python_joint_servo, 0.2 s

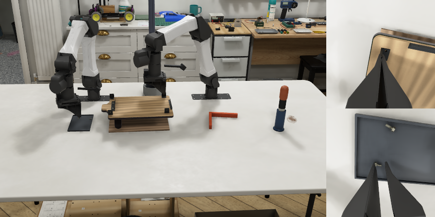R joints -19 -1 127 52 90 52, 288 -341 28, 3 -2 -100, 94 33 2, 14. L joints 59 16 89 76 89 -29, 235 48 108, -2 0 -100, 100 4 -2, 0. Camera 1876 -40 835, -90 5 -44, 5 100 0
right.servo_j([-0.323, -0.021, 2.220, 0.909, 1.576, 0.907])
right.gripper.move(0.014)
left.servo_j([1.025, 0.287, 1.546, 1.320, 1.552, -0.510])
left.gripper.move(0.000)

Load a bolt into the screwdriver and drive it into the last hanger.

right.servo_j([-0.295, 0.005, 2.194, 0.909, 1.576, 0.720])
